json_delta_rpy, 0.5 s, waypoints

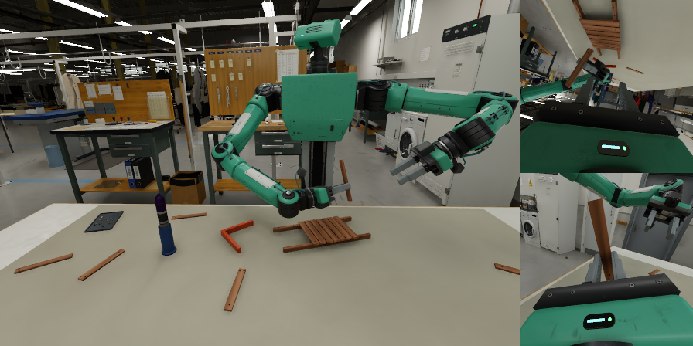R 482 135 172, -56 82 14, 80 48 37, 19. L 536 282 242, 9 -79 -60, 97 20 -13, 46. Base. Camera 1326 107 515, -90 -29 -33, -30 95 -4

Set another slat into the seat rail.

{"right": {"position": {"x": -2.7, "y": 19.8, "z": -28.4}, "rotation": {"roll": -15.6, "pitch": -35.6, "yaw": 23.0}, "grip": 0.00}, "left": {"position": {"x": 21.1, "y": 117.9, "z": -50.1}, "rotation": {"roll": 22.4, "pitch": -10.2, "yaw": -10.3}}, "base": {"forward": 0.0, "left": -0.2, "turn_left": 0.0}}
